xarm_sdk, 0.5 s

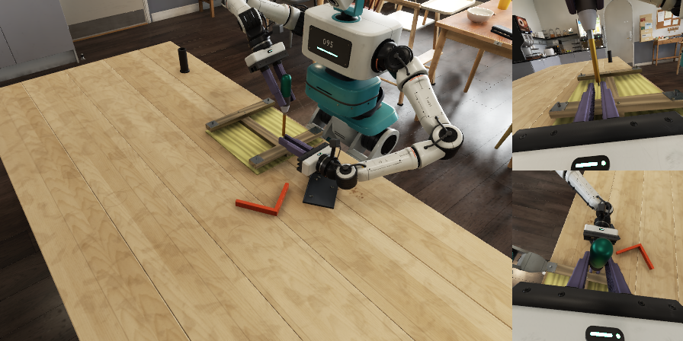R 439 118 236, -7 62 -78, 99 11 -1, 32. L 441 123 86, 7 -100 -3, -100 -7 0, 13. Base. Camera 1138 889 839, -46 -61 -65, -80 60 -1
right.set_servo_cartesian([438.9, 118.2, 236.2, -179.6, -38.6, 95.8])
right.set_gripper_position(211)
left.set_servo_cartesian([441.2, 123.1, 85.9, -177.7, -88.4, -88.2])
left.set_gripper_position(86)
base.move(0.0, 0.0, 0.0)

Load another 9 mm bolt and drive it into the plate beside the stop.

right.set_servo_cartesian([446.5, 113.6, 234.9, -180.1, -38.5, 96.1])
right.set_gripper_position(0)
left.set_servo_cartesian([439.0, 128.6, 86.3, -191.3, -87.4, -75.1])
left.set_gripper_position(89)
base.move(0.1, 0.0, 0.0)
